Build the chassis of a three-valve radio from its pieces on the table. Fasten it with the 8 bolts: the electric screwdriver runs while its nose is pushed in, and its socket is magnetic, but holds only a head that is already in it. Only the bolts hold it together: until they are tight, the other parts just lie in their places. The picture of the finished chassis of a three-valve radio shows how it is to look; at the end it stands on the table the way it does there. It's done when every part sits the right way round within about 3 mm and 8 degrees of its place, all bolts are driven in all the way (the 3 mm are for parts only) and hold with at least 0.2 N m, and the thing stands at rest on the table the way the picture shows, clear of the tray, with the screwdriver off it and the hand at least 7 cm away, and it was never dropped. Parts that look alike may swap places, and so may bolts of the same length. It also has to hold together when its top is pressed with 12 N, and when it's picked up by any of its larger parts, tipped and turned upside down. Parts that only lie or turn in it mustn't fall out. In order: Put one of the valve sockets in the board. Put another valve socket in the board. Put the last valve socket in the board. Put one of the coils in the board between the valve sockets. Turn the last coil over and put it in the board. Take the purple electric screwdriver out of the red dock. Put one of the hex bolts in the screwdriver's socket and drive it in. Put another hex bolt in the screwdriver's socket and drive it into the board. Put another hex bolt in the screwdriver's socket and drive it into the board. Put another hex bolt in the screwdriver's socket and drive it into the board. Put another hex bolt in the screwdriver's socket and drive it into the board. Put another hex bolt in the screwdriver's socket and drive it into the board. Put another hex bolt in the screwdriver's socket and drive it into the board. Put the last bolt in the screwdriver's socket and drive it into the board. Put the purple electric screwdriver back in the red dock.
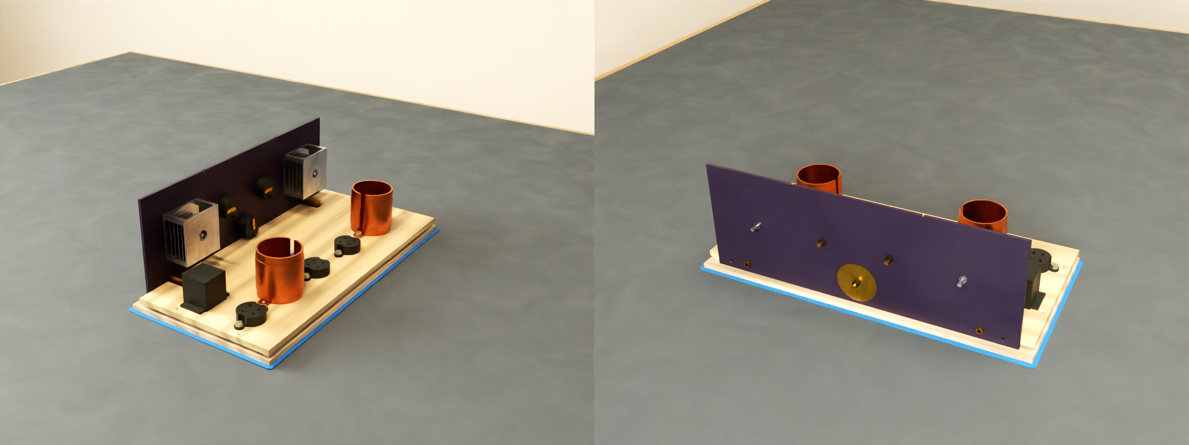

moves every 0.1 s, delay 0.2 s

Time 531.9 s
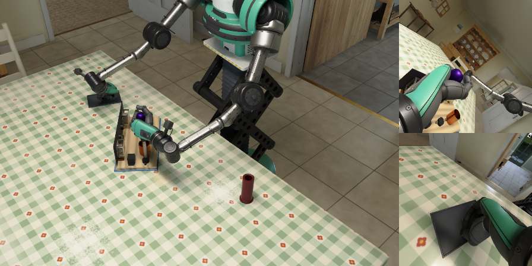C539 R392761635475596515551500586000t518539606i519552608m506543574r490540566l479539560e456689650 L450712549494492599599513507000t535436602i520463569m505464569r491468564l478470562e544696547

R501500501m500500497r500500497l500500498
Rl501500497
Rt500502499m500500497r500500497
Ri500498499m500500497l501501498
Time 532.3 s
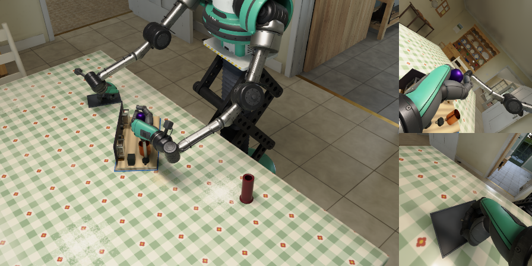C539 R392762636475596515551500586000t518539606i520552608m506544571r490540564l479539558e456689651 L450712549494492599599513507000t535436602i520463569m505464569r491468564l478470562e544696547

Rr499501498
Rl500501499 Lm501493489
hold
Rl500500499 Ll500490488
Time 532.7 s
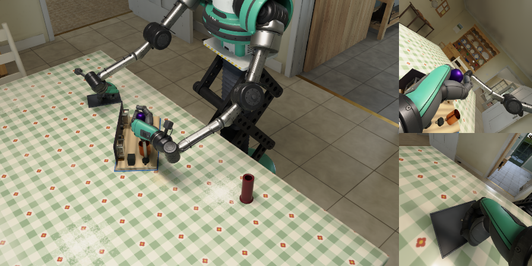C539 R392762636475596515551500586000t518539606i519552608m506544569r490541561l479540556e456689651 L450712549494492599599513507000t535436602i520463569m505464569r491468564l478470562e544696547

Lm500493489r498490491
hold
Ll500491487
hold
hold
hold
Li502492486r499490491
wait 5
Li501492487
Lm499493489
hold
hold
Lm500493489
hold
hold
R500497500 L501497500
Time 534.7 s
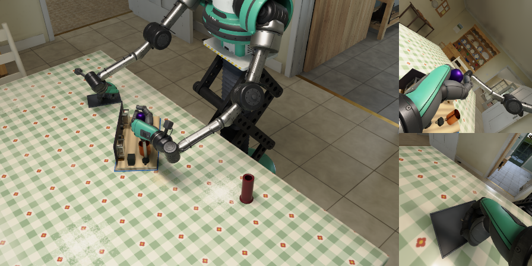C539 R392762636475596515551500586000t518539606i519552608m506544569r490541561l479540555e456689651 L450712549494492599599513507000t535436602i520463569m505464569r491468564l478470562e544696547

R501490499499497500500 L501490500
R502485499498491501500 L501480501
R507489499496482501500 L502467504498501501500i501492486
R510495498494474502500 L504462510497504504500
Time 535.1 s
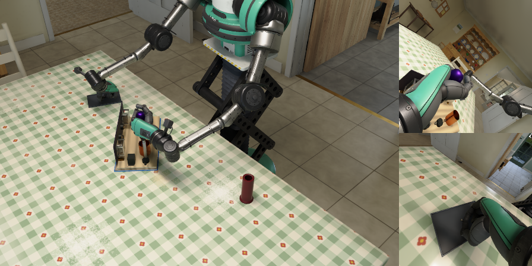C539 R392757635473596511544502590000t518539606i519552608m506544568r490541561l479540555e459694654 L450706550494492600599513507000t535436602i520463569m505464569r491468564l478470562e545697546

R511498497493469502500 L510470525494509509500r499490490
R511499496493468502500 L514484539491514514500
R511499496493468502500 L516493547489517516500
R511499495493468502500e519514542 L516495548488518517500e495502504
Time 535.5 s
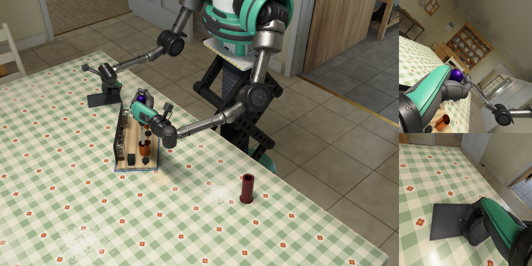C539 R396757633471595492507511599000t518539606i519552608m506544568r490541561l479540555e471707668 L454697559506500600597524494000t535436602i520463569m505464569r491469564l478470562e549697546

R510499495493467502500 L517497549488518518500
R510499495493468502500e512505544 L518497549489518518500l500491486
R509499496492468502500i500498499 L519497549489518517500r499490491
R509499496492468502500 L519496549488518517500
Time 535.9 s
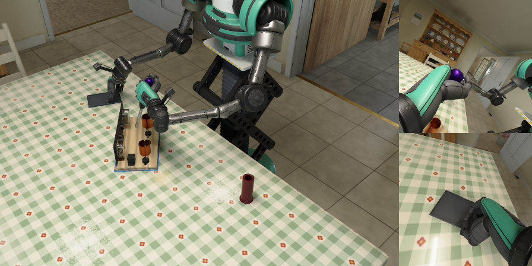C539 R401756630477593470461520590000t518539606i519551608m506544568r490541561l479540555e478711685 L462696579529520594583544465000t535436602i520463569m505464569r491469564l478470562e547699549

R509498495492468502500 L519497550488518518500m501493489
R508498495492468502500 L519497550488518518500e491501506
R508499495493468502500e497488538 L520497550489518517500
R507499495493468502500 L519502547489516516500m500493489
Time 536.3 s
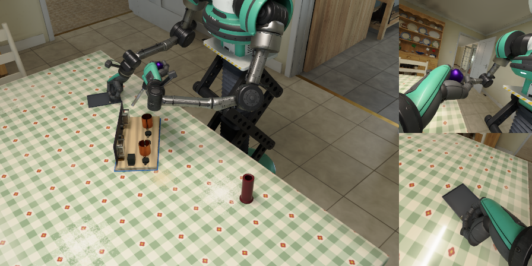C539 R406756627496587452421527555000t518539606i519551607m506543568r490541561l479540555e481710702 L471696602545546577555553436000t535436602i520463569m506464569r491469564l478470562e544700552

R507499495492468501500 L515517539491513514500
R507499495492469501500 L511532529493510511500
R507499494492469502500 L507543520495508508500
R506499493492468502500 L505547514496506506500
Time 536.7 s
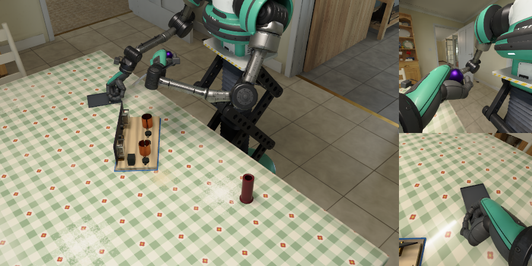C539 R410755624516583447406529517000t518539606i519551607m506543568r490541561l479540555e477703715 L477703615548561563534553422000t535436602i520463569m506464569r491469564l478470562e541702556

R506499494492468501500 L504547512497504505500l500491487
R505499494492468501500 L504545512497504505500i500492486
R505499494492469501500 L504541511497503505500
R505498493492469502500 L503536510497503504500e497502507
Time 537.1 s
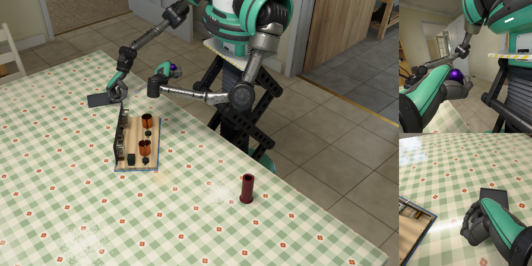C539 R414755621539578451408526470000t518539606i519551607m506543568r490541561l479540555e468695720 L479723621548567557525552418000t535436602i520463569m506464569r491469564l478470562e540704561

R506498492492468502500 L500530508498502503500
R506498491492468502500 L495523505498502503500
R507498491492468501500 L491516502
R508498491493468502500 L490509500i501492486
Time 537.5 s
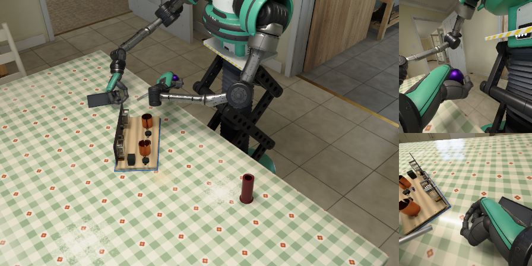C539 R418755619556575465431519430000t518539606i519551607m506543568r490541561l479540555e461694715 L479737624548570553520551416000t535436602i520463569m506464569r491469564l478470562e538705564

R509498490493468502500 L494503500m499493489
R509498490493470502500 L498500500
R508498492494472502500
R507498493495476502500
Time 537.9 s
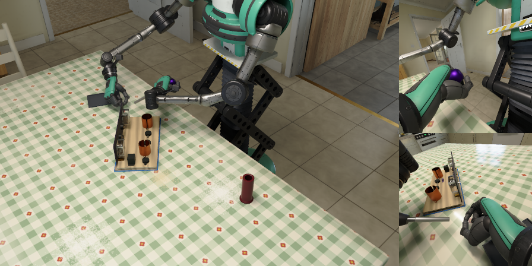C539 R423754615567573488474508404000t518539606i519551607m506543568r490541561l479540555e455696700 L476740624548570553519550416000t535436602i520463569m505464569r491469564l478470562e535704566

R506498494495479501500 Lm500493489r498490492
R505499495496483501500 L500499500500500501500
R504502497498488501500 Li502492486
R503503498499493501500
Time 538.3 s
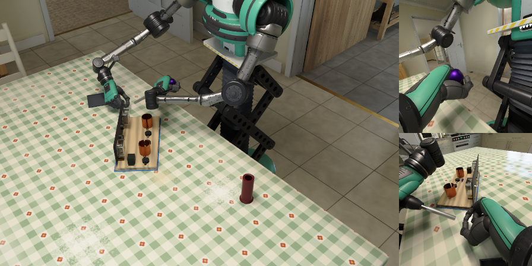C539 R425754614567574501500501400000t518539606i519551607m506543568r490541561l479540555e451694688 L476740624547571553519550416000t535436602i520463569m505464569r491468564l478470562e535704566

R502502499499496500500
hold
hold
Lr499490491
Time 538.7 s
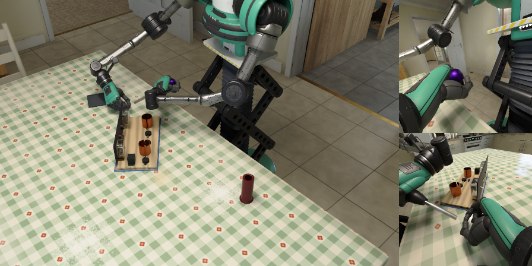C539 R426755613567574505507500400000t518539606i519551607m506543568r490541561l479540555e450694684 L476740624547570553519550416000t535436602i520463569m505464569r491468564l478470562e535704566

hold
hold
hold
Li501492487
Lm501493489
hold
hold
hold
Lm500493489
hold
hold
hold
hold
hold
Lr499490491
hold
Li500492486m499493489
hold
hold
hold
hold
Li501492486
Lm500493489
hold
hold
hold
hold
hold
hold
Li502492486
hold
Lm501493489l501490487
hold
hold
hold
hold
Ll500491487
Li501492486m500493489
hold
hold
Lm499493489
hold
Ll500491487
hold
hold
hold
Li500492486
hold
hold
hold
hold
Li501492486m500493489
hold
hold
hold
Lr498490491
hold
Lm501493490
hold
Li502492486
hold
Lr499490491
Lm500493489
hold
hold
hold
Li501492486
Lm499493489l499491488
hold
hold
Ll500491487
hold
Lm500493489
hold
hold
hold
hold
Li501492486
Ll501491487
hold
hold
hold
hold
hold
Lm501493489
hold
hold
Lm500493489
hold
Lr499490491
hold
hold
hold
Ll500491486
hold
hold
hold
hold
Li500492486m499493489
Ll500491487
hold
hold
Lm500493489
Li501492486
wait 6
Li502492486
hold
hold
hold
Lm501493489
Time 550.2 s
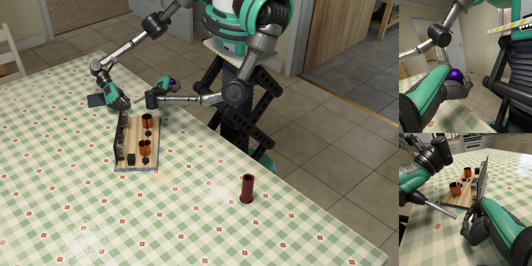C539 R426755613567574505507500400000t518539606i519551607m506543568r490541561l479540555e450694684 L476740624547570553519550416000t535436602i520463569m505464569r491468564l478470562e535704566

hold
hold
hold
Li501492486m500493489
hold
hold
hold
hold
hold
Lm499493489
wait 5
Li500492486
R498499502501502502500 L504497500
R494498504502506506500 L510493500
R489496507503510511500 L517489501m500493489
R485494510505514515500 L524485502
R481492511506517518500 L526485502500500501500i501492486
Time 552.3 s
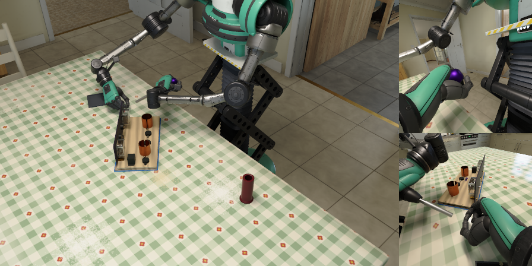C539 R422754615558581501497504400000t518539606i519551607m506543568r490541561l479540555e451694691 L481737625547571553519550416000t535436602i520462569m505464569r491468564l478470562e539705564

R479491511506519520500 L522487502
R478491511506519521500 L514491501
R478492512506519521500 Lm501493488
R479493511506519521500
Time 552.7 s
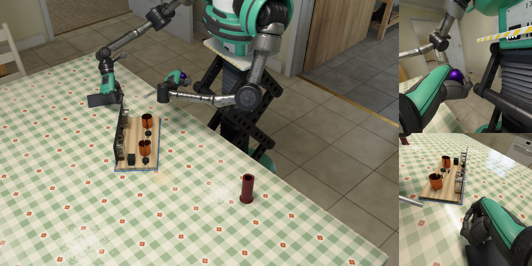C539 R411751620532595496468507405000t518539606i519551607m506543568r490541561l479540555e454692707 L489732625547571553519550416000t535436602i520462569m505464569r491468564l478470562e548707561

R480494510506518520500
R483494508505516517500 L500499500
R487495506503512513500
R491496504502508508500 Li502492486m500493489
